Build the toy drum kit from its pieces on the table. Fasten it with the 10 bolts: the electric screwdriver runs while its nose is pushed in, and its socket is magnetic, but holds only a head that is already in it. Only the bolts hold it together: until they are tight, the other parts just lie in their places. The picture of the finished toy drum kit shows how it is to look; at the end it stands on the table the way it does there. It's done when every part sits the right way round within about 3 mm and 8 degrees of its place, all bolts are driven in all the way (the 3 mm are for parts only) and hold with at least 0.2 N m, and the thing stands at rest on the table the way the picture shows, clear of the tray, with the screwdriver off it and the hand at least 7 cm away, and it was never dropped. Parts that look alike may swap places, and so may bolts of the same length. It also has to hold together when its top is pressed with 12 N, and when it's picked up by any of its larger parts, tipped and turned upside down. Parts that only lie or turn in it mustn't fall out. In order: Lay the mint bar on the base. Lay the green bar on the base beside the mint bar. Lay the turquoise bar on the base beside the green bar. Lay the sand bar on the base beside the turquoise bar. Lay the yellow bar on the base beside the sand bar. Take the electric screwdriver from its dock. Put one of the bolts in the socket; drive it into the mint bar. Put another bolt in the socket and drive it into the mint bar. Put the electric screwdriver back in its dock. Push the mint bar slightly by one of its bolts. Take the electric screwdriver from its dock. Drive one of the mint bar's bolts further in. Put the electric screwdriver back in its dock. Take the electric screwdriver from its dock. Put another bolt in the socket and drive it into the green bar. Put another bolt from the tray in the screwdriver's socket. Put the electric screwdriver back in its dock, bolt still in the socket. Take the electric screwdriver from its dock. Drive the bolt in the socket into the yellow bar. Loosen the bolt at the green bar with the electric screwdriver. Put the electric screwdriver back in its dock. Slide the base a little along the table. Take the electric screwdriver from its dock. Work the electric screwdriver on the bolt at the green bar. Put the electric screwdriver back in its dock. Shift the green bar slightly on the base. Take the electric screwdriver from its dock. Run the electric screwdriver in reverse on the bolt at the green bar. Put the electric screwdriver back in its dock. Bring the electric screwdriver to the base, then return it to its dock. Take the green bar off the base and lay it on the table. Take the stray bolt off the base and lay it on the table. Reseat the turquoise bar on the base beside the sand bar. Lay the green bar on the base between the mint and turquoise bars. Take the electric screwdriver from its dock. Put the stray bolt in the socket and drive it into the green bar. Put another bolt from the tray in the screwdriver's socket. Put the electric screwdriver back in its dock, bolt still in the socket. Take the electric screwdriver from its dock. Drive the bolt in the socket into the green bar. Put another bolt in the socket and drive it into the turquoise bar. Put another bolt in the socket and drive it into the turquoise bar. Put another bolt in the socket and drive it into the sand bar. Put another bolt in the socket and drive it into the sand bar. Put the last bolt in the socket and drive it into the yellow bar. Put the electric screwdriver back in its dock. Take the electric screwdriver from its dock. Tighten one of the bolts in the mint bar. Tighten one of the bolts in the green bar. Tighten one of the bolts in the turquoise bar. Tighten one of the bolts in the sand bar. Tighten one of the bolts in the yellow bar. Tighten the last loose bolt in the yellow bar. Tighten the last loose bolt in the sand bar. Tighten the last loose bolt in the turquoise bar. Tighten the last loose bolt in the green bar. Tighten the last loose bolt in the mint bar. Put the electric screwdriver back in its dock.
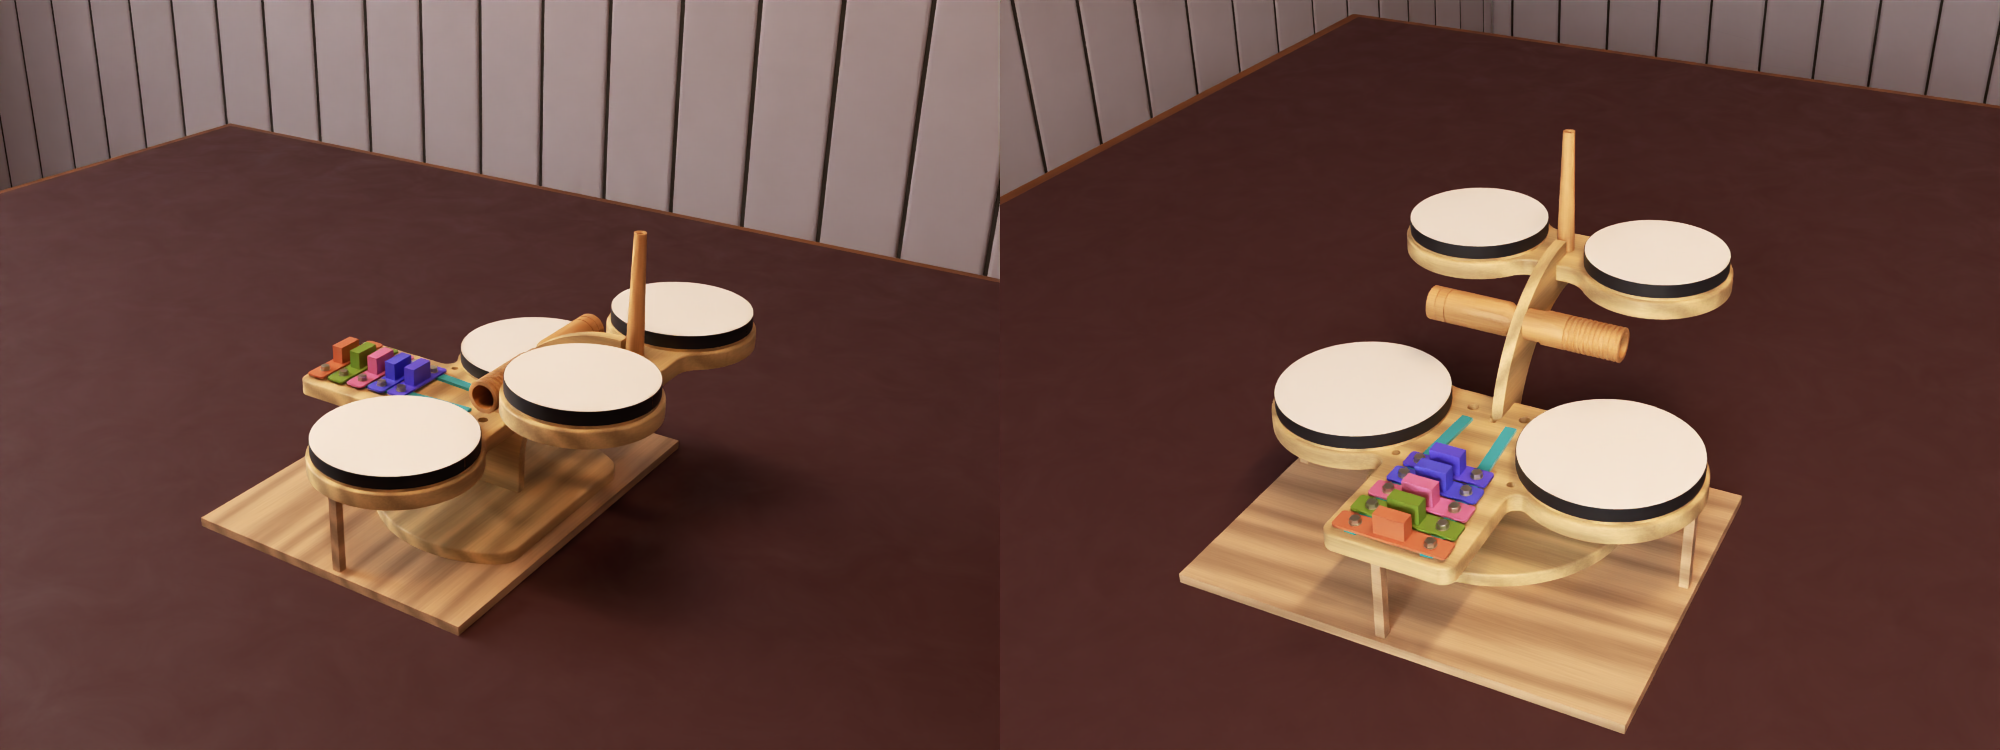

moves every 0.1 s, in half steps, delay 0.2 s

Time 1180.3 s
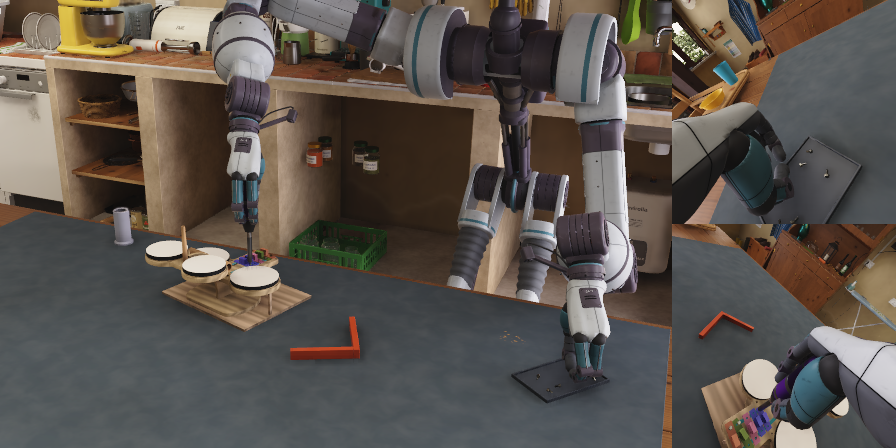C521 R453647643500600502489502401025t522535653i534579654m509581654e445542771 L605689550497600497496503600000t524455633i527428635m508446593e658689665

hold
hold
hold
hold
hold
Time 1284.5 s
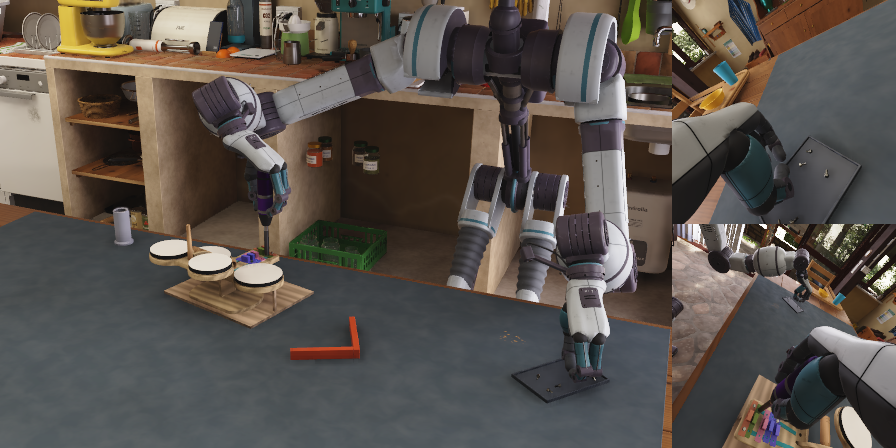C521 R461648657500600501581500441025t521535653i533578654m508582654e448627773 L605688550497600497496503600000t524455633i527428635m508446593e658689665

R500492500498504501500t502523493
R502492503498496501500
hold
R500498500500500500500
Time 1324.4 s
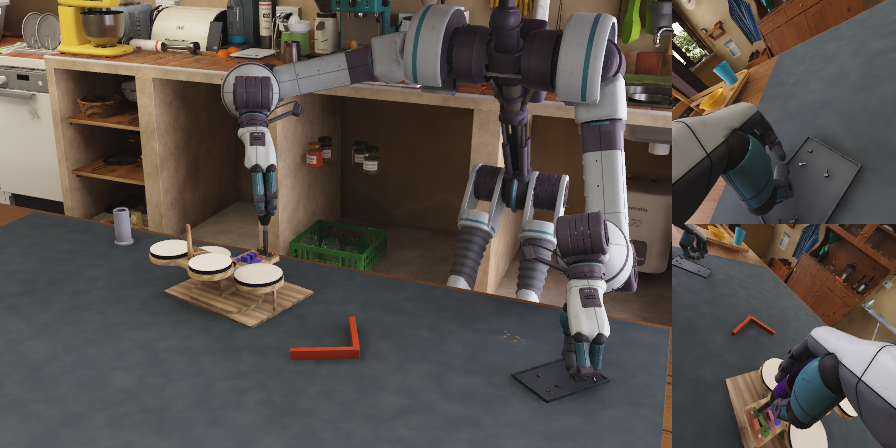C521 R460647656501600499510499401025t521535653i534578654m510582654e446611794 L605689550497600497496503600000t524455633i527428635m508446593e658689665

R499500503502478499500
R498500501502478499500
R497500499500478500500
R497498499500478500500i498491498
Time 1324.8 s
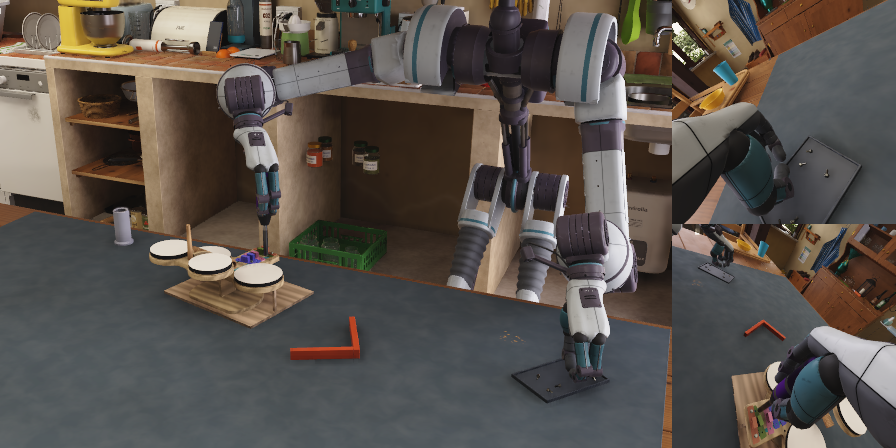C521 R460647656502600499526499403025t521535653i534578654m509582654e446613792 L605689550497600497496503600000t524455633i527428635m508446593e658689665

R499500498500478500500
R501500497502478499500
R502500499502478499500t502523493
R500500500500478500500t502522493i498492497
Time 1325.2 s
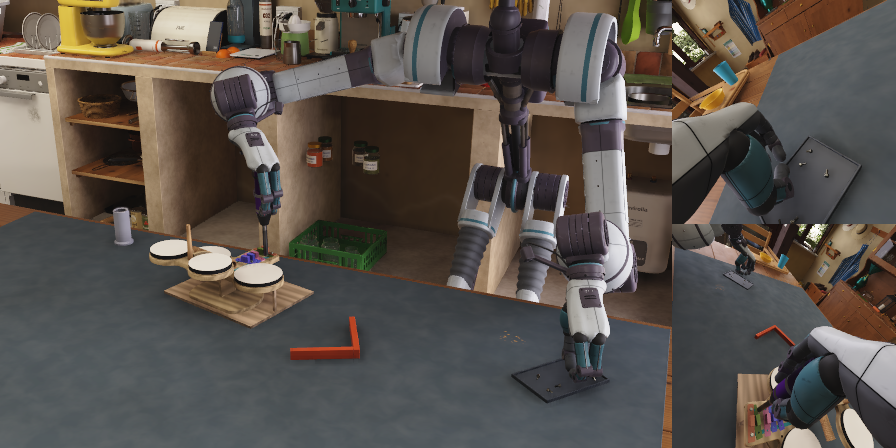C521 R460647656502600500543499410025t521535653i534578654m509582654e446616788 L605688550497600497496503600000t524455633i527428635m508446593e658689665

R501498502500478500500m500488495
R499500503500478500500
R498500501500478500500t501523493i498491497m500487495
R500498500500478500500t501524492i498490497
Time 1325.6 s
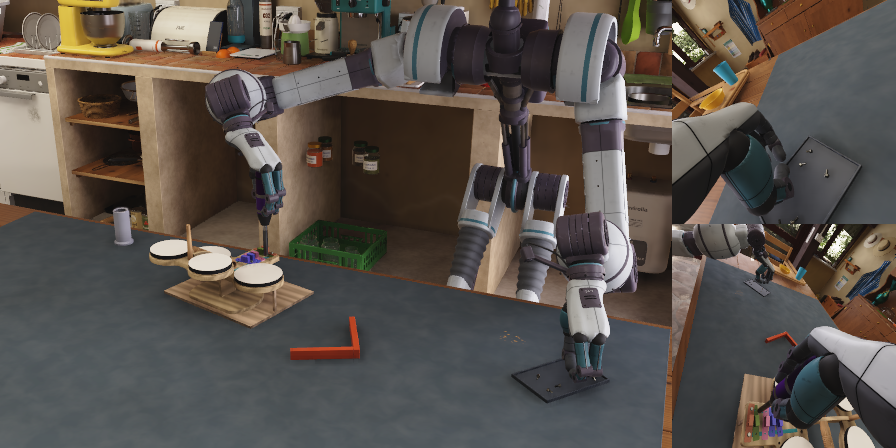C521 R460647656502600500555499417025t522535653i533579654m509582654e446619785 L605689550497600497496503600000t524455633i527428635m508446593e658689665

R500498500502478499500t501525492m499486495
R497500499503478501500
R499500498501478502500
R499500498500478500500
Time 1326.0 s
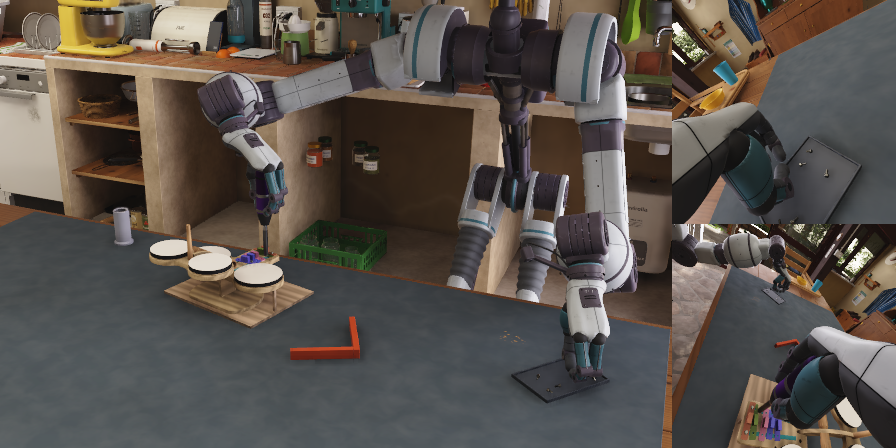C521 R460647656502600500568499427025t522535653i533579654m509582654e447621780 L605689550497600497496503600000t524455633i527428635m508446593e658689665

R500500500500478500500
R500500500502476499500
R500500500501476502500
R500500500501482502500t500525492
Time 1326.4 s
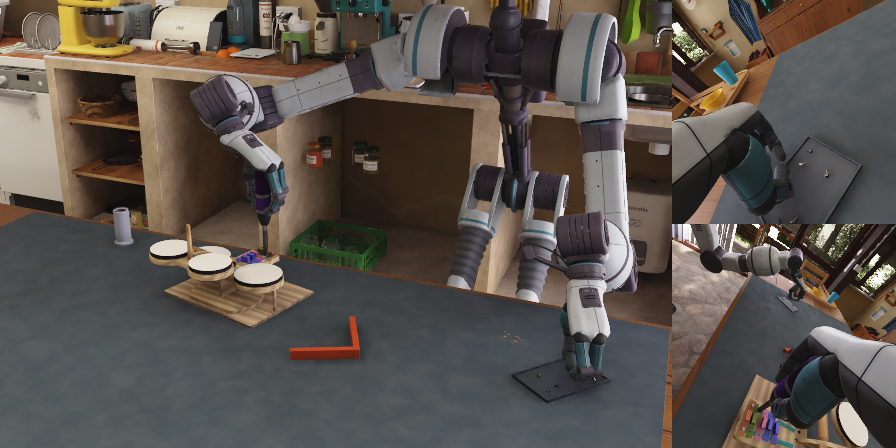C521 R460647656502600500579499439025t522535653i533579654m509582654e447624774 L605689550497600497496503600000t524455633i527428635m508446593e658689665

R502500499500490500500
R500498500
hold
Rt501524492
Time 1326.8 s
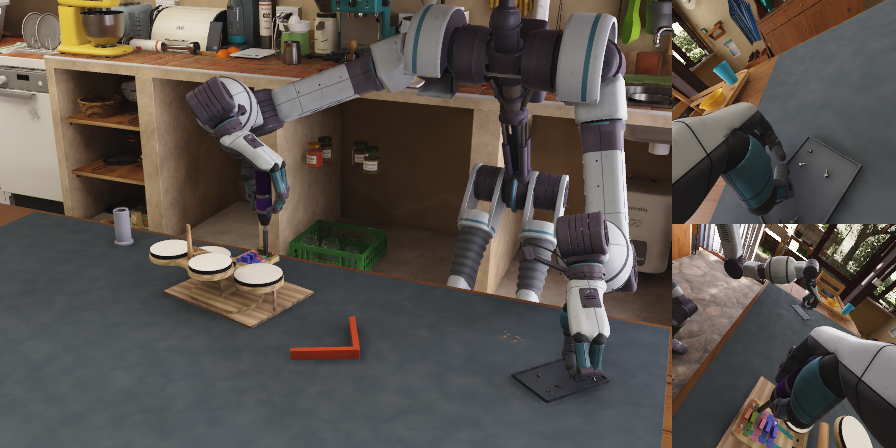C521 R460647656502600500585499448025t521535653i533579654m509582654e447625771 L605689550497600497496503600000t524455633i527428635m508446593e658689665

hold
hold
Re514536484
hold
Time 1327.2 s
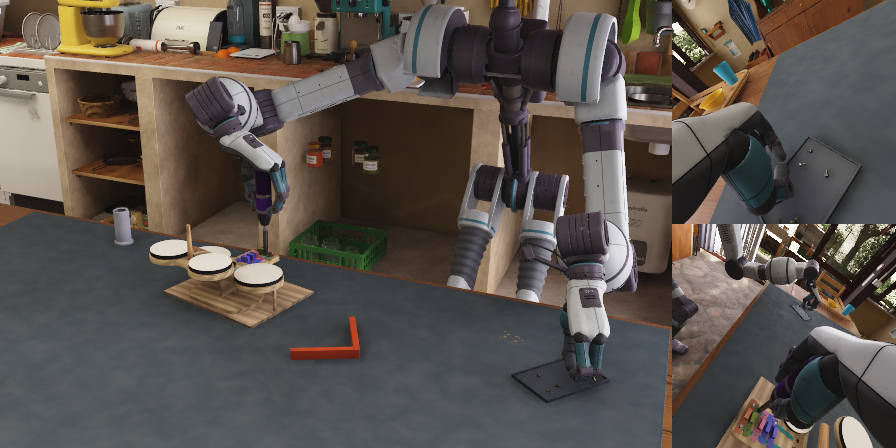C521 R460647656502600500585499448025t521535653i533579654m509582654e447624771 L605689550497600497496503600000t524455633i527428635m508446593e658689665

hold
Rm500486494
hold
Rt501525492
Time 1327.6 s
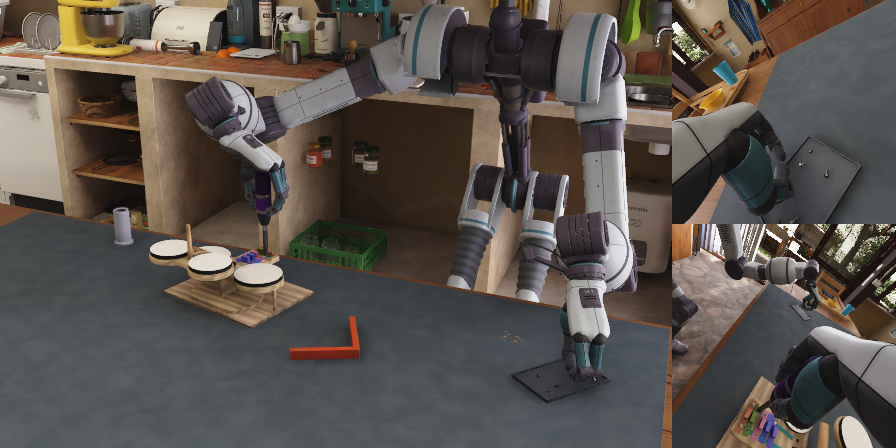C521 R460647656502600500585499448025t521535653i533579654m509582654e449629770 L605689550497600497496503600000t524455633i527428635m508446593e658689665

hold
hold
hold
hold
hold
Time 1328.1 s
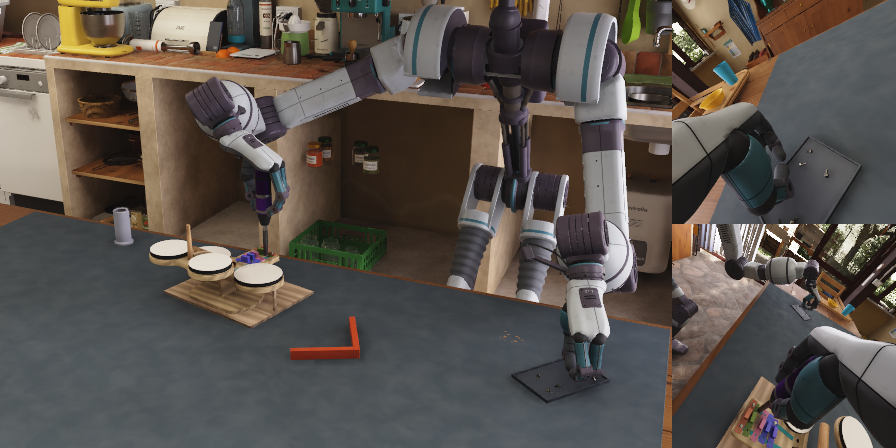C521 R460647656502600500585499448025t521535653i533579654m509582654e449629770 L605689550497600497496503600000t524455633i527428635m508446593e658689665

hold
hold
hold
hold
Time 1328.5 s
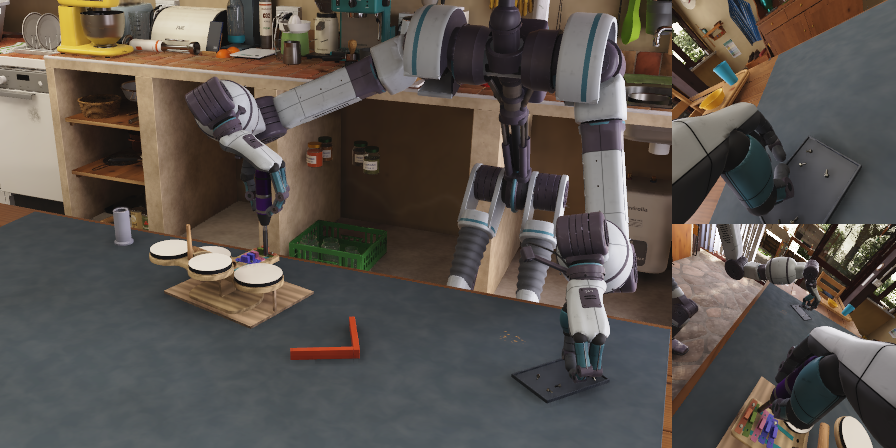C521 R460647656502600500585499448025t521535653i533579654m509582654e449629770 L605689550497600497496503600000t524455633i527428635m508446593e658689665

hold
hold
Ri499490497
hold
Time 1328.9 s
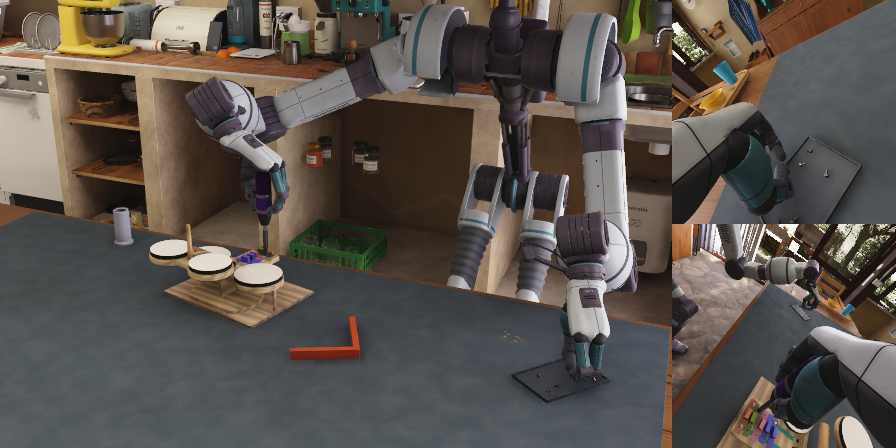C521 R460647656502600500585499448025t521535653i533579654m509582654e449629770 L605689550497600497496503600000t524455633i527428635m508446593e658689665

hold
hold
hold
hold
hold
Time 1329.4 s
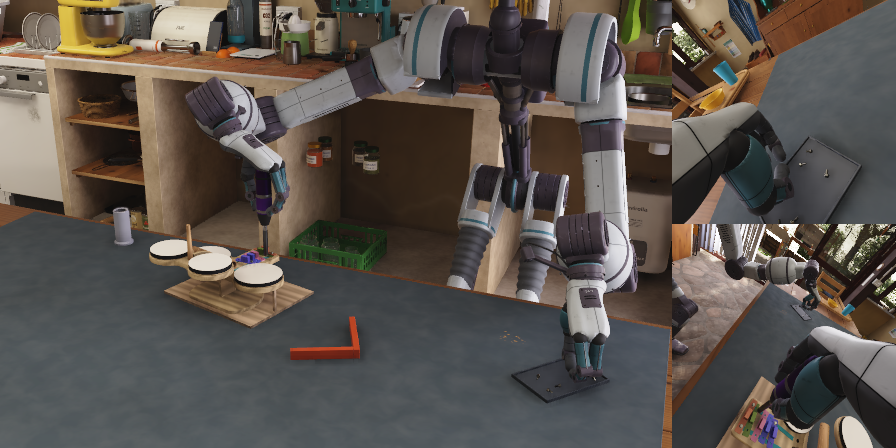C521 R460647656502600500585499448025t521535653i534578654m510582654e449629770 L605689550497600497496503600000t524455633i527428635m508446593e658689665

hold
hold
hold
hold
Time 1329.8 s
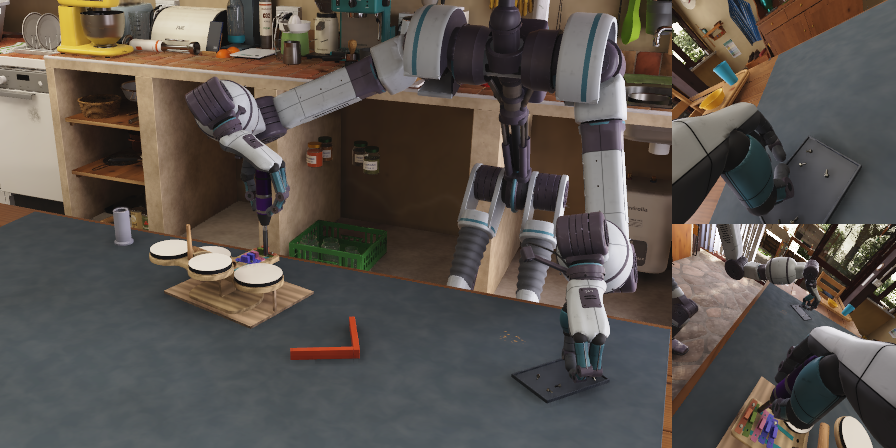C521 R460647656502600500585499448025t521535653i534578654m510582654e449629770 L605689550497600497496503600000t524455633i527428635m508446593e658689665

Rt501524492
hold
hold
Rt501525492
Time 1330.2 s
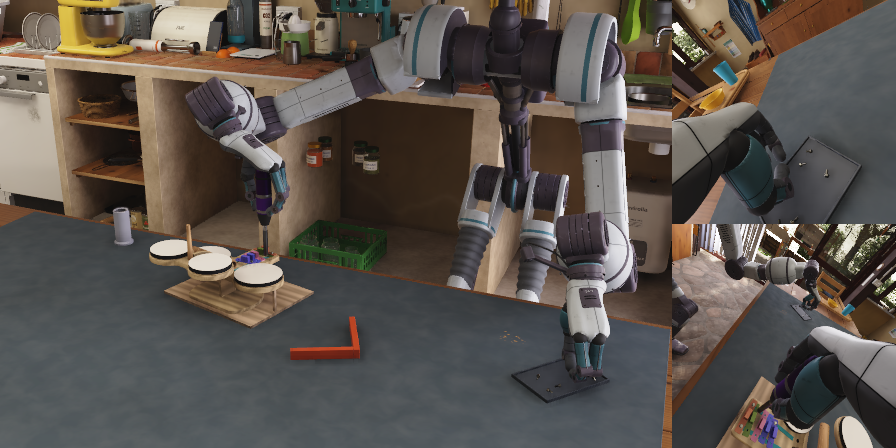C521 R460647656502600500585499448025t521535653i534578654m510582654e449629770 L605689550497600497496503600000t524455633i527428635m508446593e658689665

hold
hold
hold
hold
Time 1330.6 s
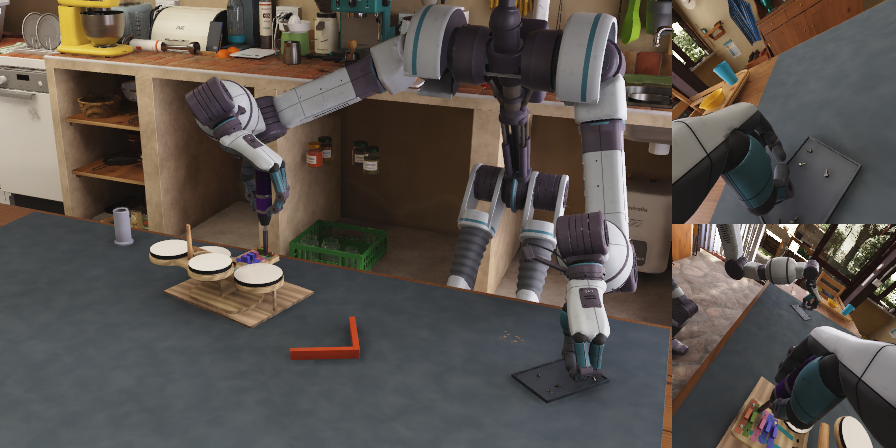C521 R460647656502600500585499448025t521535653i534578654m510582654e449629770 L605689550497600497496503600000t524455633i527428635m508446593e658689665

hold
hold
hold
hold
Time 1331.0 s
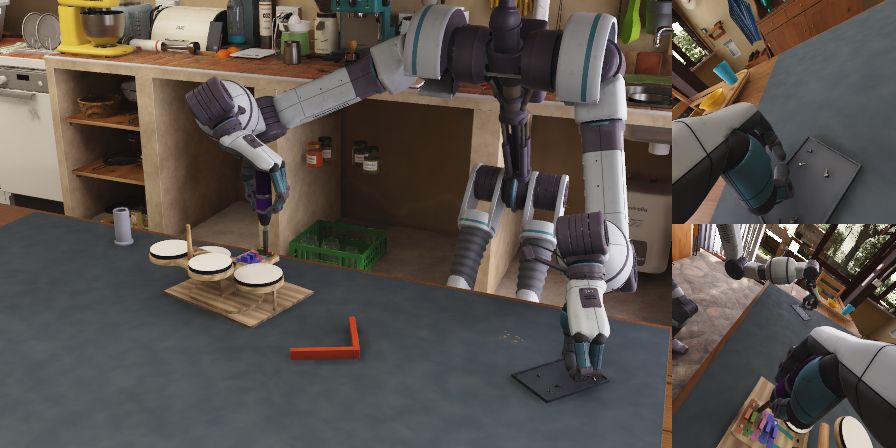C521 R460647656502600500585499448025t521535653i534578654m510582654e449629770 L605689550497600497496503600000t524455633i527428635m508446593e658689665

hold
hold
hold
hold
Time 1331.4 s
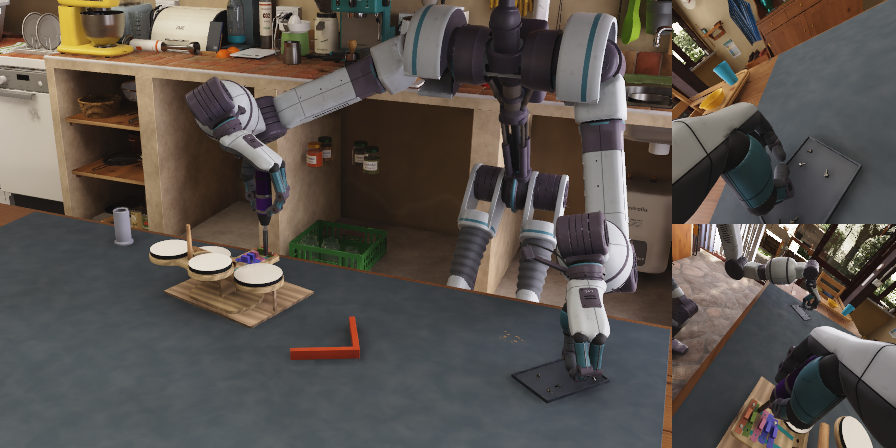C521 R460647656502600500585499448025t521535653i534578654m510582654e449629770 L605689550497600497496503600000t524455633i527428635m508446593e658689665

hold
hold
hold
hold
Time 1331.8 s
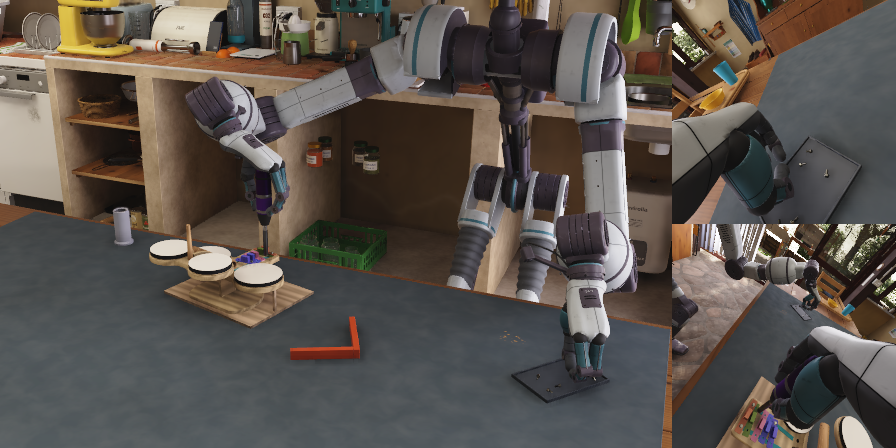C521 R460647656502600500585499448025t521535653i534578654m510582654e449629770 L605689550497600497496503600000t524455633i527428635m508446593e658689665

hold
hold
Rt502524492
hold
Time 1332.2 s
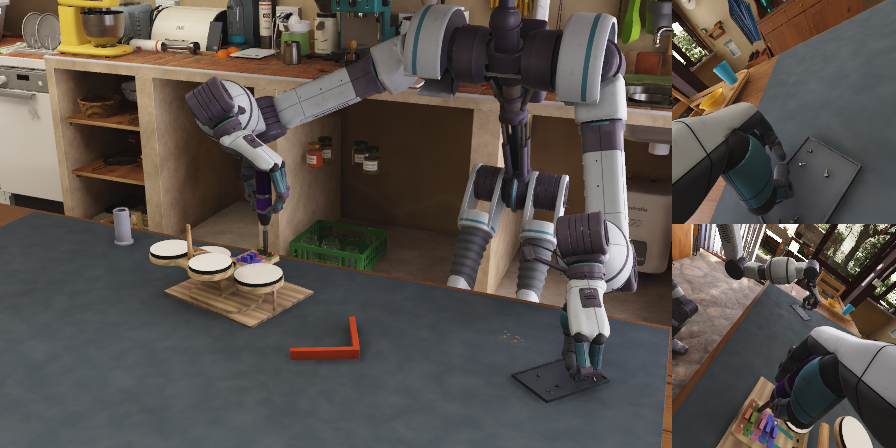C521 R460647656502600500585499448025t521535653i534578654m510582654e449629770 L605689550497600497496503600000t524455633i527428635m508446593e658689665

Rm499485494
hold
R500500500t501525492
R503500501
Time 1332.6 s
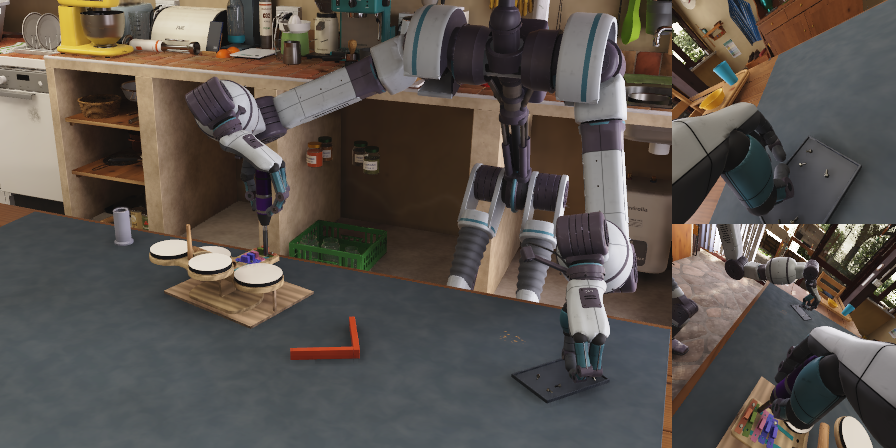C521 R460647656502600500585499448025t522535653i534578654m509582654e449629770 L605689550497600497496503600000t524455633i527428635m508446593e658689665

hold
hold
hold
R503500501
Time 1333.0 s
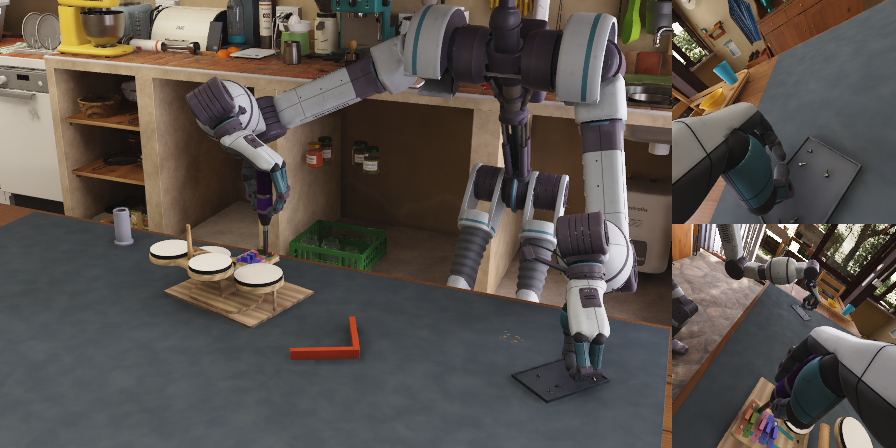C521 R460647656502600500585499448024t522535653i534578654m509582654e449629770 L605689550497600497496503600000t524455633i527428635m508446593e658689665

hold
hold
hold
hold
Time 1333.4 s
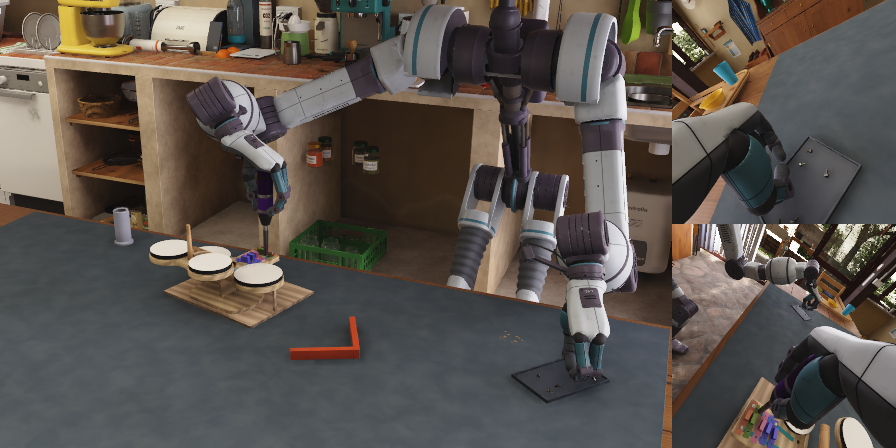C521 R460647656502600500585499448024t522535653i534578654m509582654e449629770 L605689550497600497496503600000t524455633i527428635m508446593e658689665

hold
hold
hold
hold
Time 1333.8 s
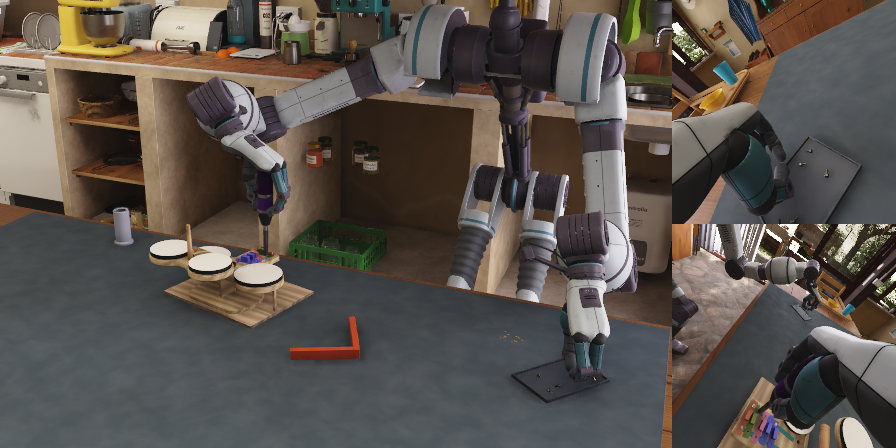C521 R460647656502600500585499448024t522535653i534578654m509582654e449629770 L605689550497600497496503600000t524455633i527428635m508446593e658689665

hold
hold
Re508518490
hold
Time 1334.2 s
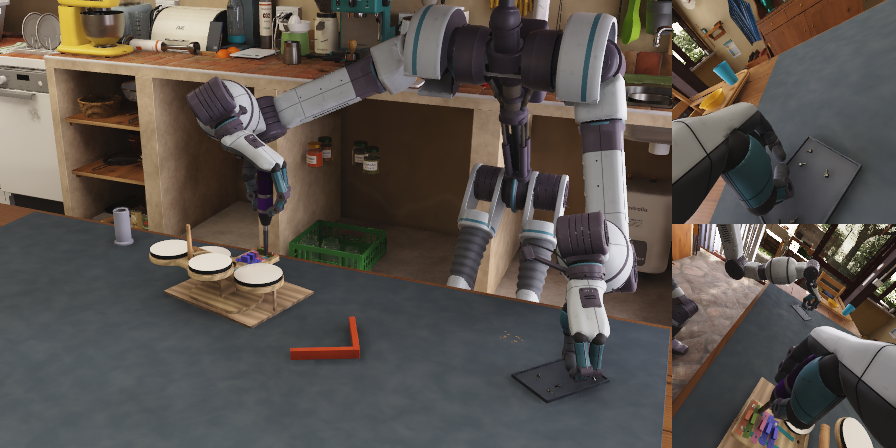C521 R460647656501600500585499448024t522535653i534578654m509582654e449629770 L605689550497600497496503600000t524455633i527428635m508446593e658689665

hold
hold
hold
hold
